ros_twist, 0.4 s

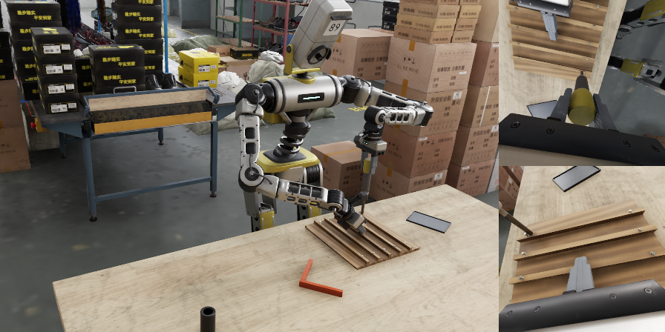R 400 68 37, -1 70 -72, 100 2 0, 0. L 285 165 214, 2 1 -100, -100 2 -2, 36. Base. Camera 1486 -1018 897, -80 45 -39, 47 88 5

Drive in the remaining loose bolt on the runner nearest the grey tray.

right_twist: {linear: {x: 0.000, y: 0.000, z: 0.000}, angular: {x: 0.00, y: 0.00, z: 0.00}}
right_gripper: {position: 0.000}
left_twist: {linear: {x: 0.001, y: 0.000, z: -0.010}, angular: {x: 0.00, y: 0.00, z: 0.00}}
left_gripper: {position: 0.000}
cmd_vel: {linear: {x: 0.000, y: 0.000}, angular: {z: 0.000}}
